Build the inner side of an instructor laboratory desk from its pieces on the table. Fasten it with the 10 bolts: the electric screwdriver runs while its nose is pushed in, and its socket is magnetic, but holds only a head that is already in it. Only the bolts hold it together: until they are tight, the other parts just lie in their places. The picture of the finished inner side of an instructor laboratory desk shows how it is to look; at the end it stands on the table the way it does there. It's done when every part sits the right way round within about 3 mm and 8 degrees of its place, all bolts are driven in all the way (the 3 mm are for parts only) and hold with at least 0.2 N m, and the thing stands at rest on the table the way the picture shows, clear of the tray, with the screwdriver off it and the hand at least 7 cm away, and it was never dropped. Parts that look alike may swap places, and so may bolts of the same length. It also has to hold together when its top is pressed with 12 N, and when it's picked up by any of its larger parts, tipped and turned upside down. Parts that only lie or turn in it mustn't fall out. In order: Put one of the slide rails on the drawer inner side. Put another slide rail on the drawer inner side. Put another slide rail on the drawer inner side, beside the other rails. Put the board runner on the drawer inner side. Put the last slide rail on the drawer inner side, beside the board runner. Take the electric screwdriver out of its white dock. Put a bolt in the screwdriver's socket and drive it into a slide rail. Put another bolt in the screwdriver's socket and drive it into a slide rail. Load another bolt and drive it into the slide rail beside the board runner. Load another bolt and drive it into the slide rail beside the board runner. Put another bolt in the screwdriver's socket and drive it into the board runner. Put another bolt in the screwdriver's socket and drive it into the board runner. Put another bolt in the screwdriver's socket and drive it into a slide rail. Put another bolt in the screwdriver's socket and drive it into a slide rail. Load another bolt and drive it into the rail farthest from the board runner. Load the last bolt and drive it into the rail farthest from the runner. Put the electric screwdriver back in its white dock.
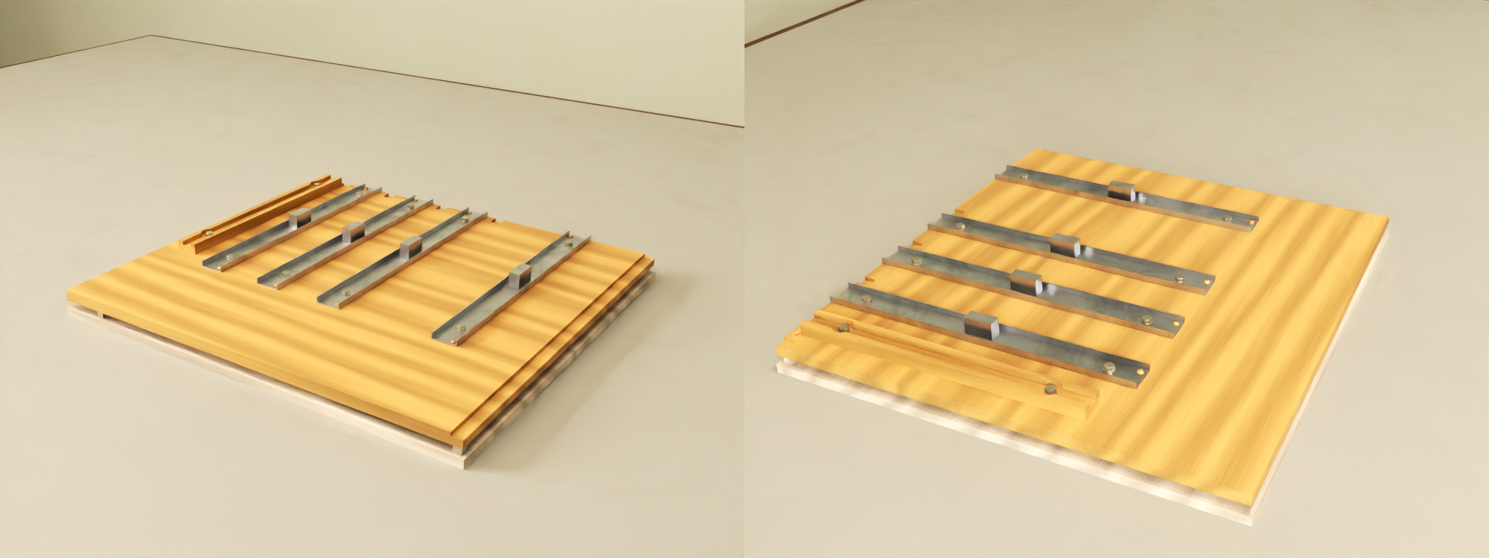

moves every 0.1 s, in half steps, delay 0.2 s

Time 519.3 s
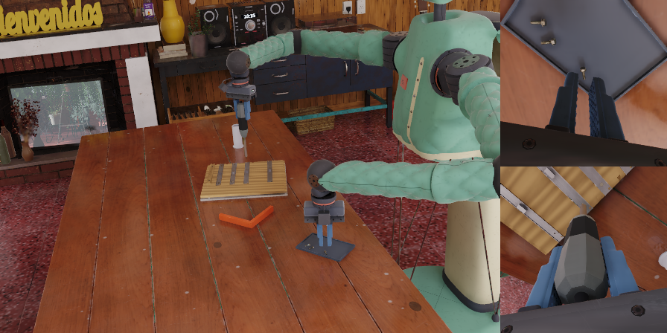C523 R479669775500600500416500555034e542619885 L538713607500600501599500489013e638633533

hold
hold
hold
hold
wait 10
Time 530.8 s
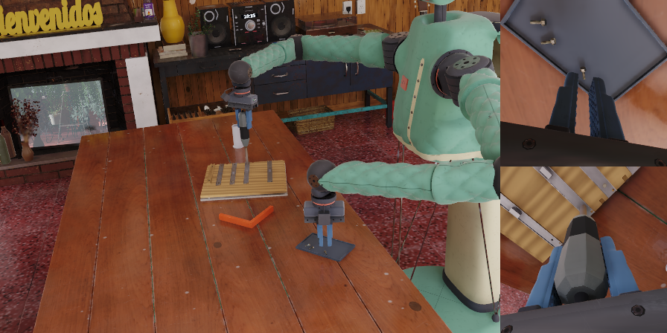C523 R480678775499600500416499555034e543626885 L538713607500600502599500489013e638633533

L501518509497500501500
L501520509
L502516507
L501512503
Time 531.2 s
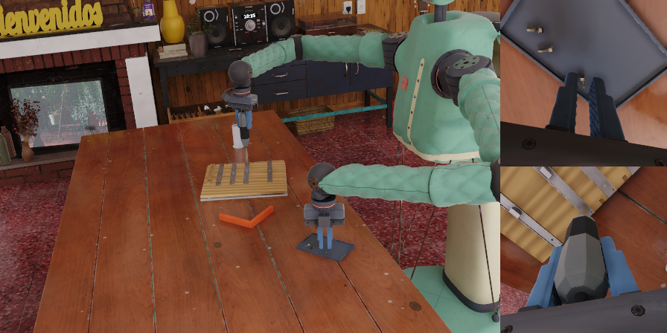C523 R480678775499600500416499555034e543626885 L538717609500600501599501489013e637635534

L502508501
L502506501
L502504501
L502502501
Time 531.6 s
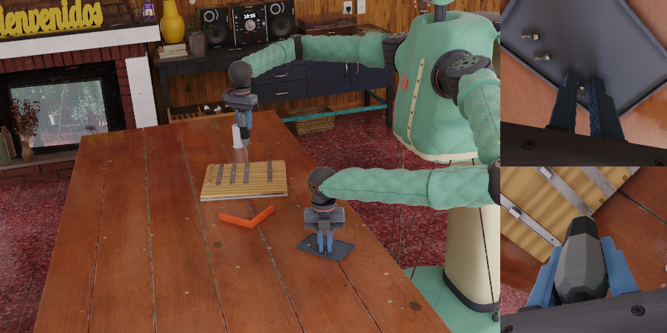C523 R480678775499600500416499555034e543626885 L538719609500600501599501489013e636636534

hold
L500498500500500500494
hold
hold
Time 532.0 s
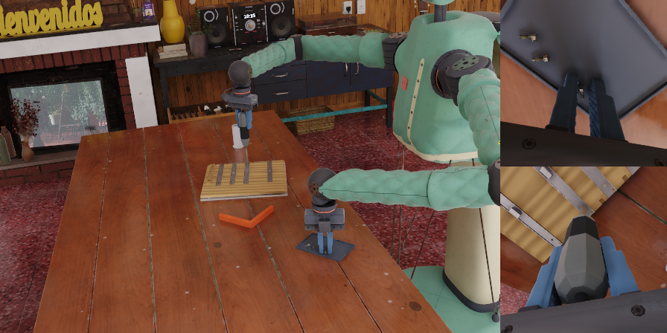C523 R480678775499600500416499555034e543626885 L538720609500600501599501489013e636636534

L502498501500500500497
hold
hold
hold
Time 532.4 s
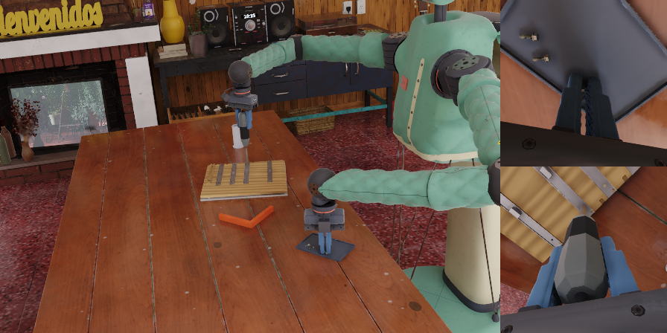C523 R480678775499600500416499555034e543626885 L538720609500600501599500489006e636636534

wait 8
L502496505
L506498508
L509498511
L511498512
L509498511
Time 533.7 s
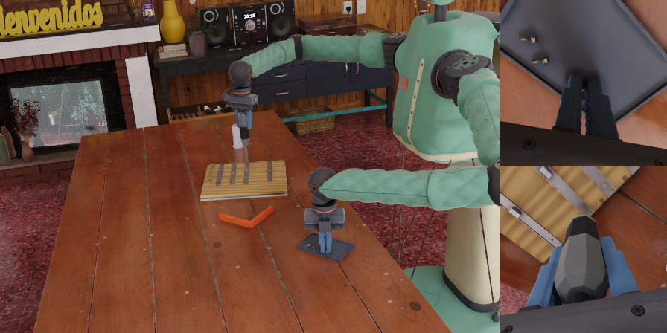C523 R480678775499600500416499555034e543626885 L538720610500600501599500489006e636636534

L506498508
hold
L504498501500500500507
L502498501
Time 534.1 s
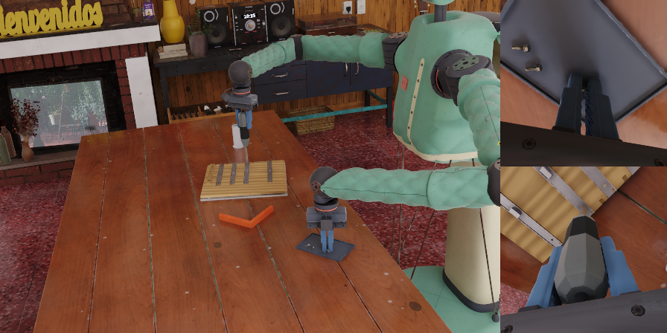C523 R480678775499600500416499555034e543626885 L540720612500600501599500489006e636637534

hold
hold
hold
hold
L501498498
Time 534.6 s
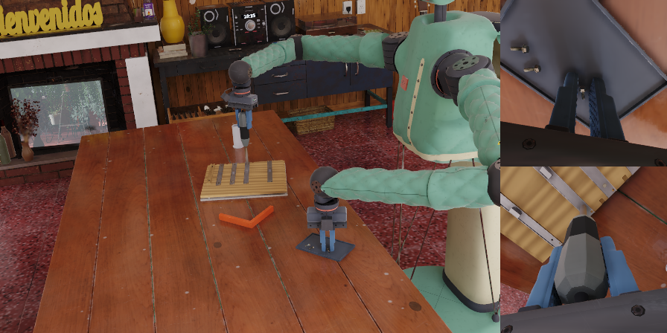C523 R480678775499600500416499555034e543626885 L540720612500600501599500489013e636637534

L500498494
L501498492
L501498490
L500498487
L499500489
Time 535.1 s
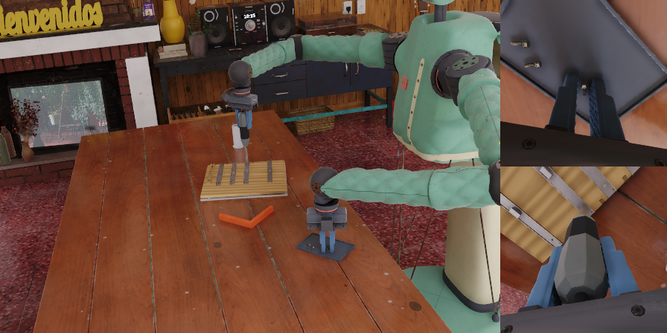C523 R480678775499600500416499555034e543626885 L540720610500600501599500489013e636636534

L501500492
L501500492
hold
hold
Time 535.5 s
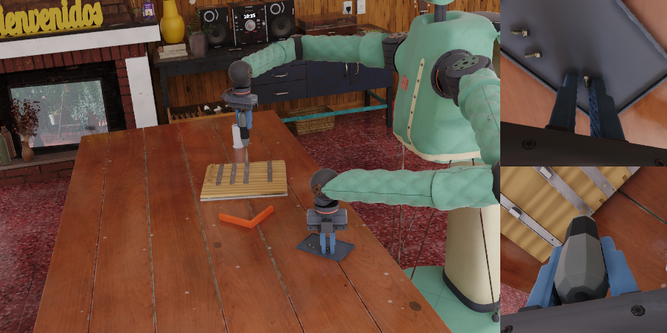C523 R480678775499600500416499555034e543626885 L540720608500600501599501488013e638636534

L500500500500500500487
hold
hold
hold
L502500501
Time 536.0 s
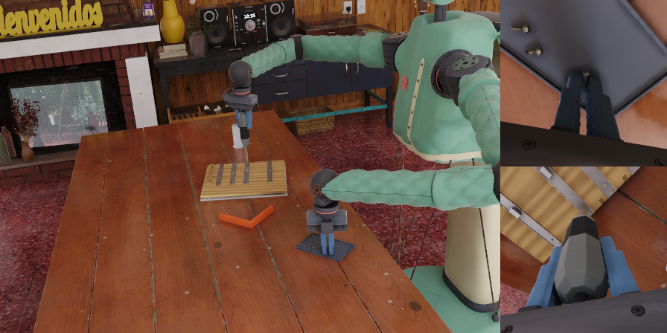C523 R480678775499600500416499555034e543626885 L540720608500600501599500489002e638636534

hold
hold
hold
hold
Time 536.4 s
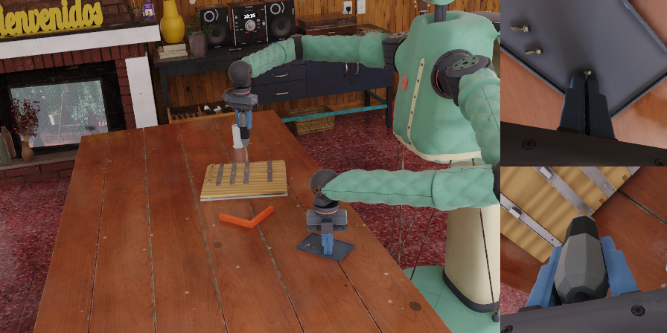C523 R480678775499600500416499555034e543626885 L540720608500600501599500489001e638636534

hold
hold
hold
hold
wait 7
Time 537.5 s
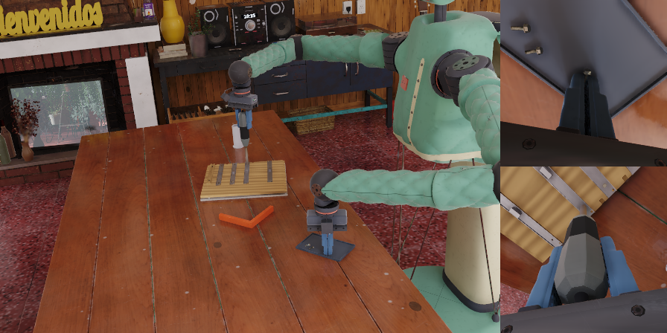C523 R480678775499600500416499555034e543626885 L540720608500600501599500489002e638636534

hold
hold
hold
hold
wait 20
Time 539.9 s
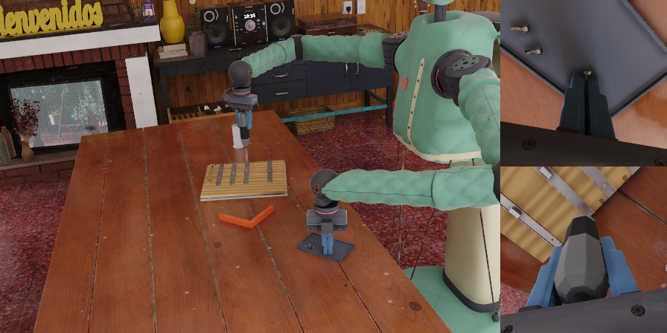C523 R480678775499600500416499555034e543626885 L540720608500600501599500489002e638636534

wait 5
R502500501 L502498501
R502494501 L502494501
R504482501 L502484501
R504472501 L501474503
R503464503 L502464507504500501500
R504462501 L504456514510500501500
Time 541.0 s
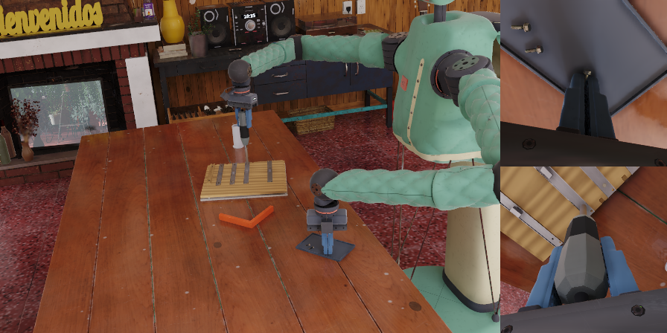C523 R480677775499600500416500555034e543626885 L540719607500600501599500489002e638636534

R505468498 L504454531523498500500
R508474490 L503454554540496499500
R512476477 L501454577559494499500
R521474458 L500452597577492499500e516500497
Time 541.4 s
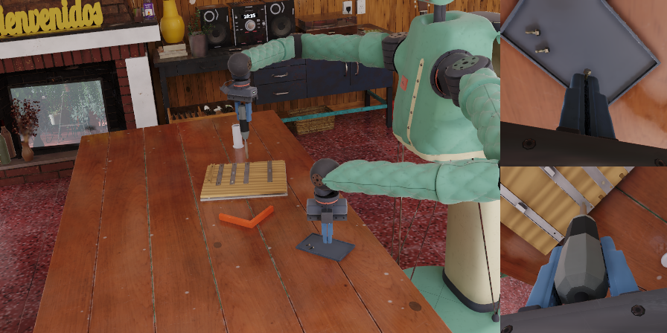C523 R480670775499600500416500555034e543624885 L540711611499600510599502489002e641633533

R533472442e461492461 L501448606585492498500
R542472428 L502444604587494498500
R547472419 L503442602588494497500
R548474415 L501444600586494496500
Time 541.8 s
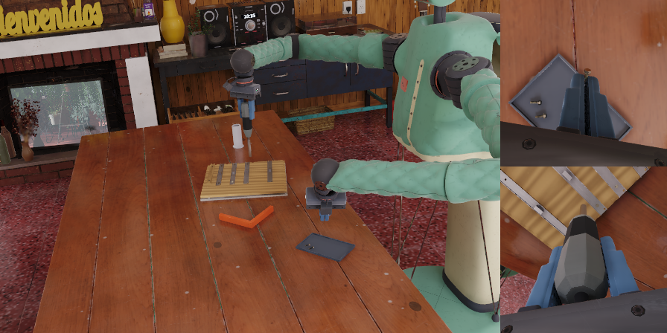C523 R485666767500600500416500555034e538623881 L540701630499582557600504496002e646633532

R545472418e448492437 L498448584575494496500
R548470417 L499456570563496496500
R546472421 L499468544543498498500
R547470419 L501480528526498498500
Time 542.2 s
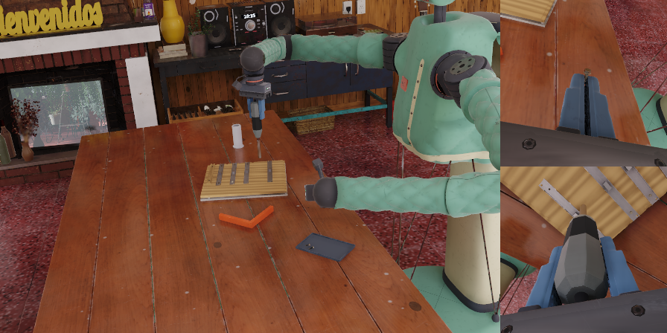C523 R494661748499600500416499555034e528621869 L540690651497535594600502502002e645641533

R546472421 L502490513
R548472417e451486415 L504494508504500499500
R545472418
R545472418500500500500
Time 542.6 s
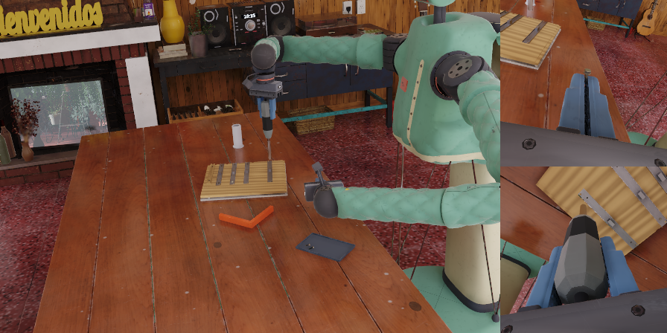C523 R504655730499600500416499555034e517619854 L539685657496515599600500504002e644647535

R545472418
R546472421 L501498503
R547472419e468482409
R546472421
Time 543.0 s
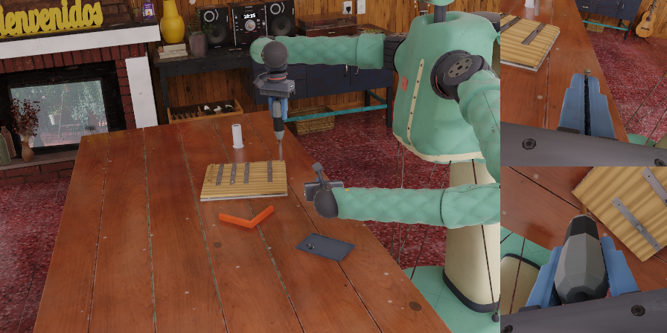C523 R514650712500600501416499555034e508615836 L540685657497514599600500503002e644646535

R548470421 L501496503
R546468421
R547470419
R548472417
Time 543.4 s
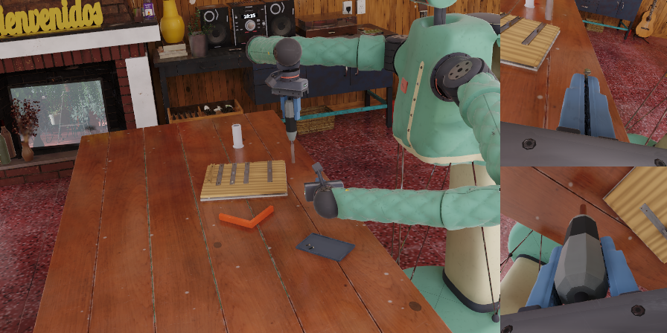C523 R524645694500600501416499555034e502610816 L539685657497514599600500503002e644647535

R545474418
R544474422e495482405
R540480427
R536488432
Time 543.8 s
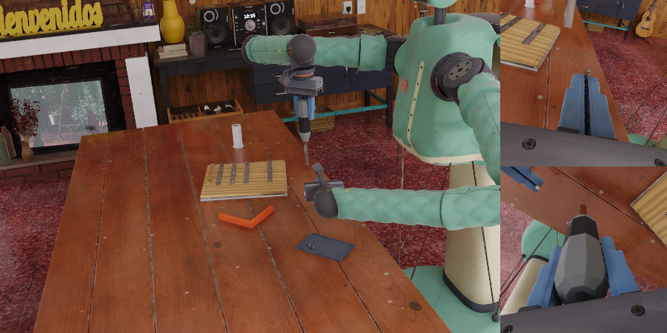C523 R534640675500600501416499555034e499606794 L539685657497514599600500503002e644648535

R527496446
R518498460
R510500476
R507500492
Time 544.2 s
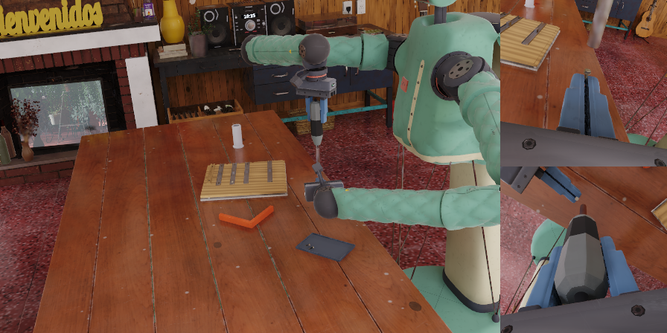C523 R541638660500600501416499555034e499603777 L540685657497514599600500503002e643647535

R504498499
hold
R501496503501500498500
hold
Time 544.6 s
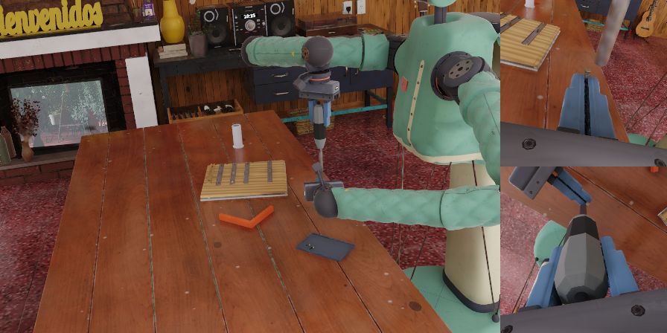C523 R542639656500600500416499555034e500603773 L539685657497514599600500503002e643647535

hold
hold
hold
hold
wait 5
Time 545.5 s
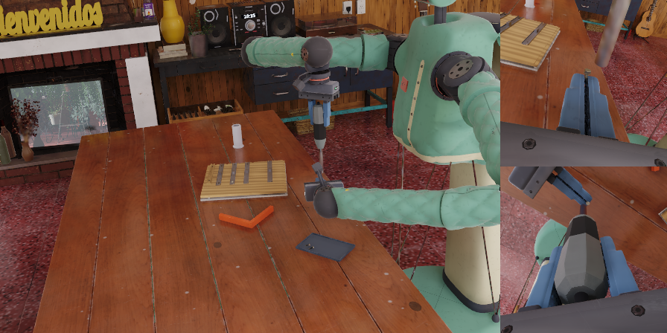C523 R542639656500600501416500555034e500603773 L539685657497514599600500503002e644647535

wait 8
R499498504
R494502506
R491508507
R493510508
R496508505 L501496503
R501506503
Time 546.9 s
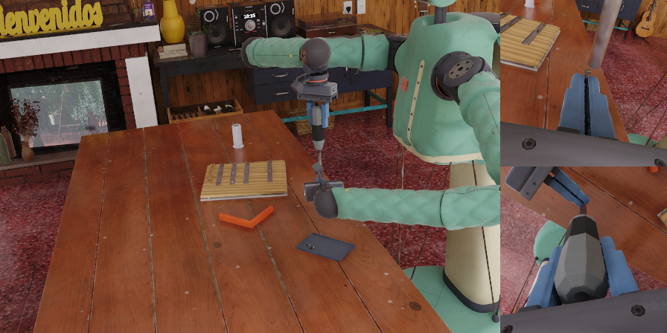C523 R541641657500600501416500555034e499604774 L540685657497514599600500503002e643647535

R502504501
R502504501
hold
hold
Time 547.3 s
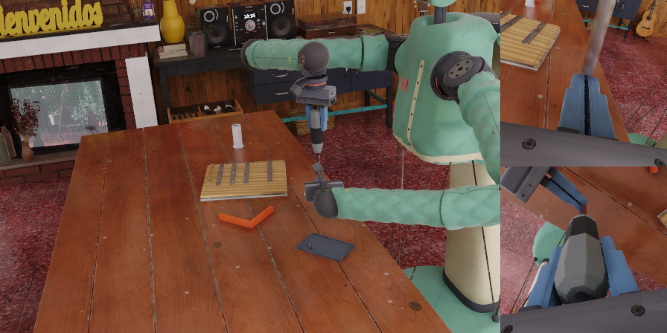C523 R540643657501600501416500555034e499606775 L539686657497514599600500504002e644647535

R501498503
R503494503
Re499498497
R503496503
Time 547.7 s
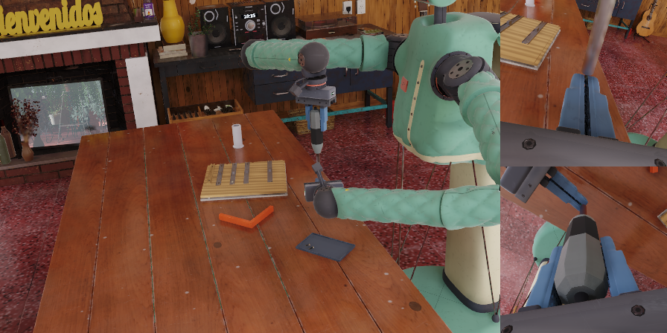C523 R540643657501600501416500555034e499606774 L539686657497514599600500504002e643647535

hold
hold
hold
R502496501
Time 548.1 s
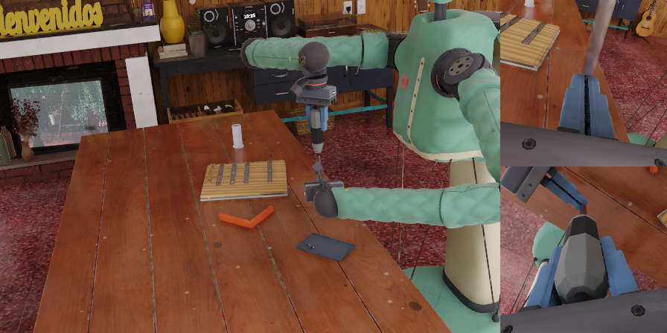C523 R540643657500600501416500555034e499605775 L540686657497514599600500503002e643646535

hold
hold
hold
hold
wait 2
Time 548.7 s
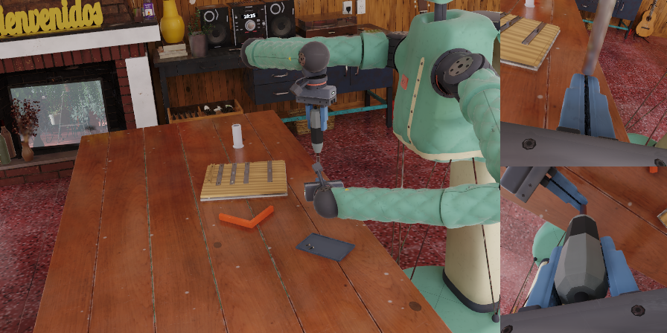C523 R540642657500600501416500555034e499605775 L539685657497514599600500503002e643646535

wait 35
L501496503500500500514
hold
hold
hold
hold
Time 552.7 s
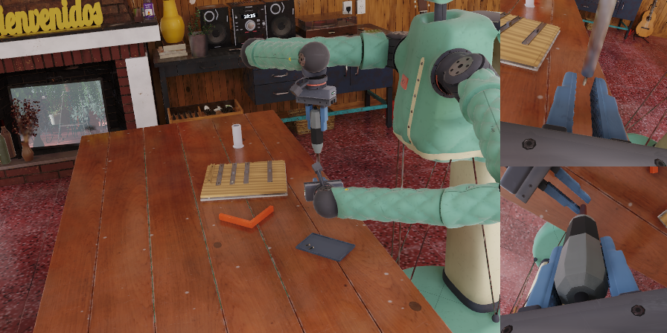C523 R540643657500600501416500555034e499605775 L539685657497514599600500503016e643646535

R501492503 L503498499
R501488504 L502498494497500501500
R497482509 L499498485494500504500
R489482519 L497502473490502511500
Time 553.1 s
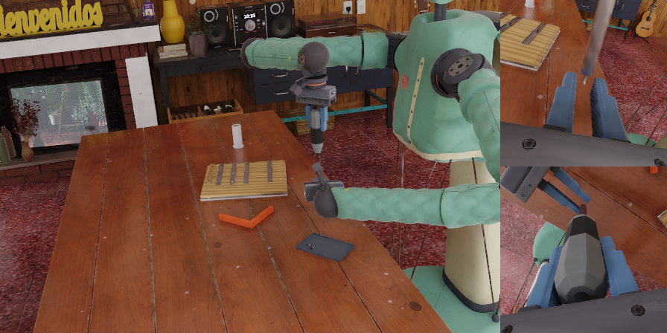C523 R540642657501600501416500555034e499605775 L540685657497514599600500503016e643645535

R477490535 L492512461476508521500
R465500551 L488526456461514533500
R451512568 L482538454446520545500
R442522577 L477548450435530554500
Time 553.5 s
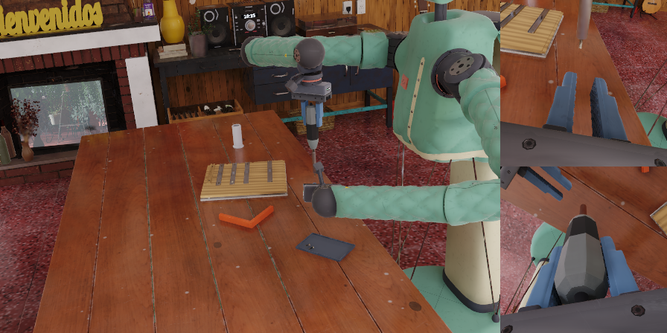C523 R536641662500600501416500555034e499604779 L538687650498527596599512499016e645643534

R441524579 L473550450429538554500
R441524579 L471552443425546550494e447488505
R441524579 L472550441425554544500
R442522577e514520581 L473546442428558536500
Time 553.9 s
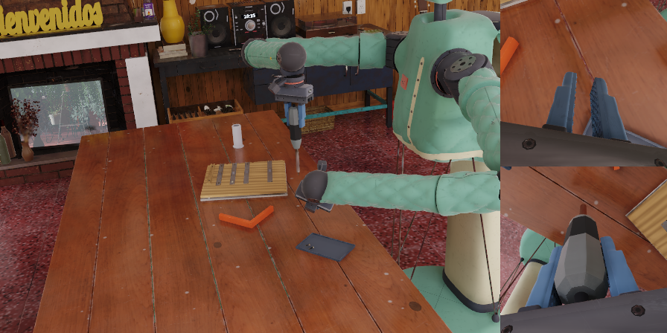C523 R523646678501600500416500555034e499609798 L533698638500569573584540462016e641639534

R441522579 L476544441428562530504e429504516
R441522579 L477538445431560521500
R441520579 L479524457445550513500
R443528580 L487524470460536505500
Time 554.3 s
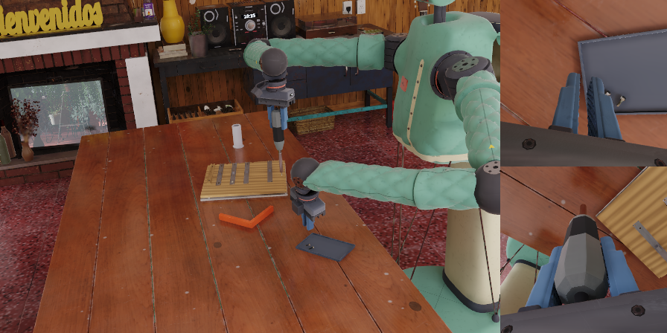C523 R510652695501600501416500555034e502613817 L527708625501596528546524415010e629639536

R442524577499500502500 L494512481474522502500
R442522575 L499504491487512502500
R441524579
R443524578
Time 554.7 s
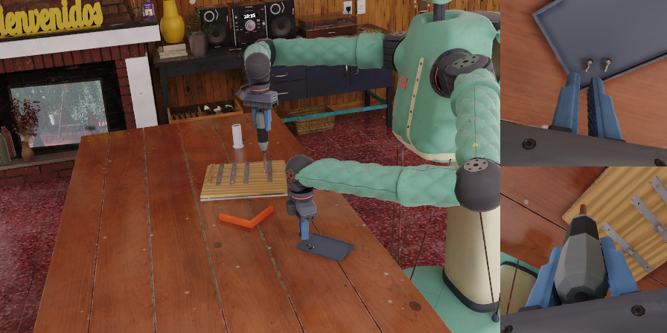C523 R497659712500600500416500555034e507617834 L524713619501600502524502403010e620638538

R445522574e525514549
R449522567 L501498503
R461518550
R476516534
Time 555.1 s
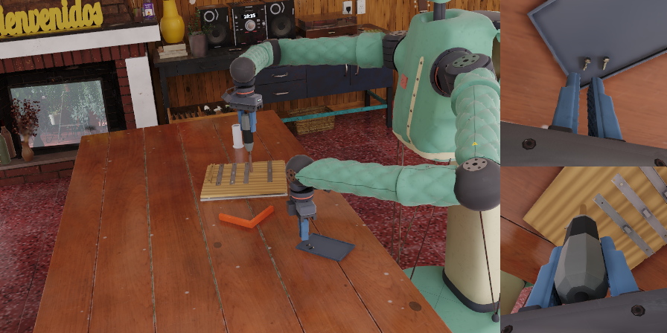C523 R484665728500600500416500555034e514621849 L524713619500600501523501403010e620638538

R490506518
R497502508
R501498503
hold
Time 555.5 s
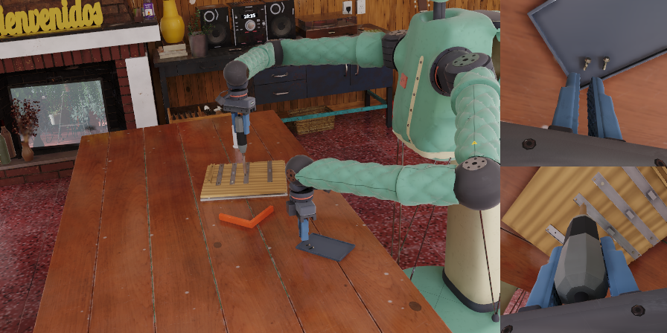C523 R479669734500600500416500555034e517623854 L524713619500600501523501403010e620637538

hold
hold
hold
hold
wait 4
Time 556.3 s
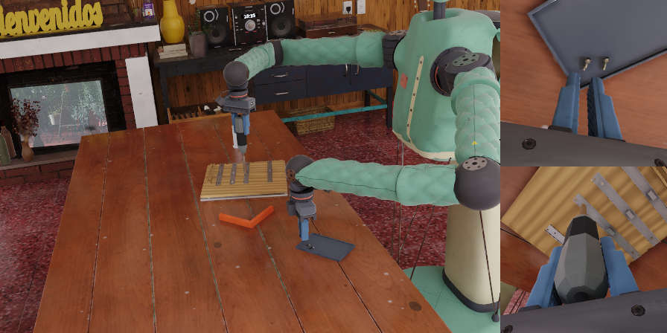C523 R479669734500600500416500555034e517623854 L524713619500600501523501403010e620637538

hold
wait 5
R501496503
R501498503
R501500503
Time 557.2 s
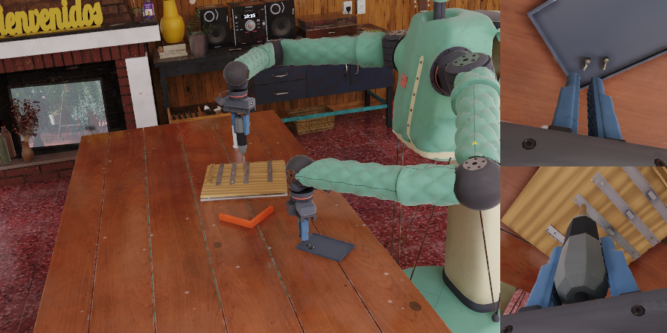C523 R479669734500600500416500555034e517623854 L524713619500600501523501403010e620637538

R504504501
R504506501
R501508503
R501506503
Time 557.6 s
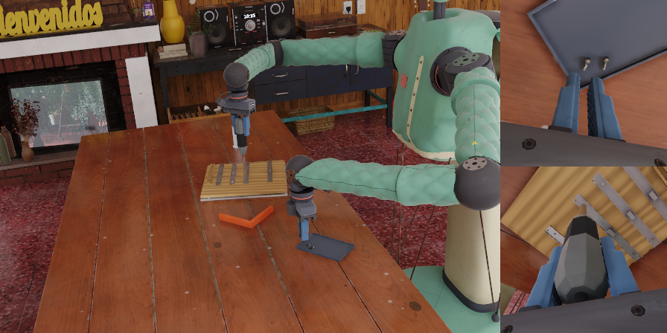C523 R479671734500600500416500555034e517624854 L524713619500600501523501403010e620637538

R503504503
R503504503
R503502503
R501500503
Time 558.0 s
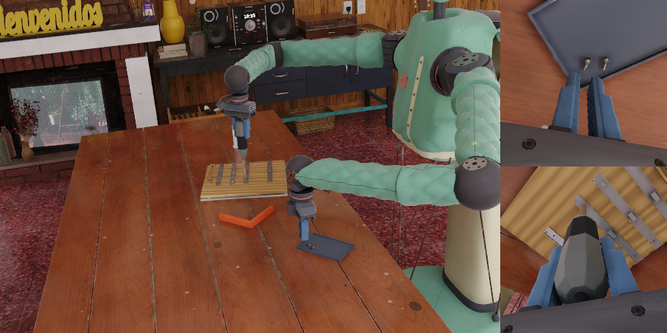C523 R479673734500600500416500555034e518625854 L524713619500600501523501403010e620637538

R502500501
R502500501
R501500503
R501498503
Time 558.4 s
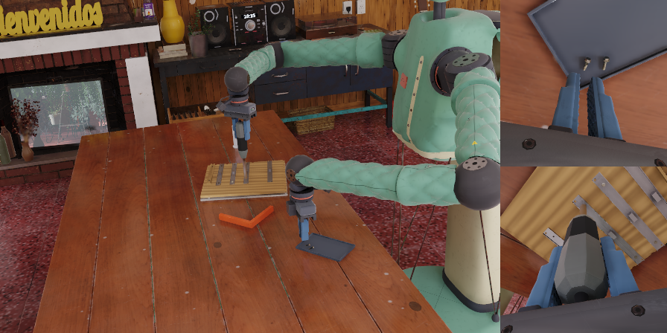C523 R479674734500600500416500555034e518626854 L524713619500600501523501403010e620637538

hold
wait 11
R501500503
R501504503
R501506503
